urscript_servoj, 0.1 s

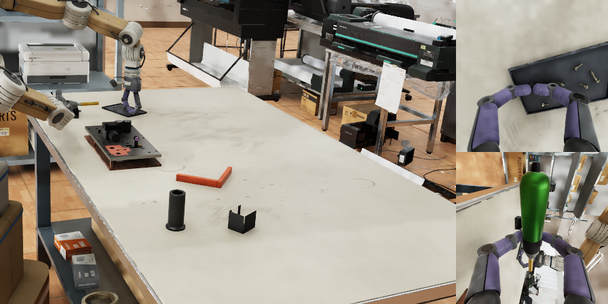R joints 56 15 -98 77 -9 33 44, 303 119 850, -23 96 -15, -8 14 99, 27, tips 0 -22 145, 0 22 146. L joints 83 21 -115 29 -67 20 51, 504 393 761, 0 0 -100, -61 79 -1, 2, tips 0 10 129, 0 -9 128. Torso joints 469. Base. Camera 806 -1965 1457, 3 94 -33, 100 0 8
servoj([0.9834, 0.2585, -1.7055, 1.3485, -0.1619, 0.5684, 0.7658]) # right
rq_move(201) # right
set_thumb([0.000, -0.022, 0.145]) # right
set_index([0.000, 0.022, 0.146]) # right
servoj([1.4425, 0.3715, -2.0059, 0.5003, -1.1727, 0.3472, 0.8896]) # left
rq_move(251) # left
set_thumb([0.000, 0.010, 0.129]) # left
set_index([0.000, -0.009, 0.128]) # left
set_torso([0.469])
set_base([0.000, 0.000, 0.0000])

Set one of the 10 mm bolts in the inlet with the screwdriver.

servoj([0.9842, 0.2596, -1.7052, 1.3512, -0.1619, 0.5671, 0.7667]) # right
rq_move(231) # right
set_thumb([0.000, 0.007, 0.132]) # right
set_index([0.000, -0.017, 0.125]) # right
servoj([1.4446, 0.3927, -1.9780, 0.5372, -1.1799, 0.3150, 0.8947]) # left
rq_move(253) # left
set_thumb([0.000, 0.009, 0.129]) # left
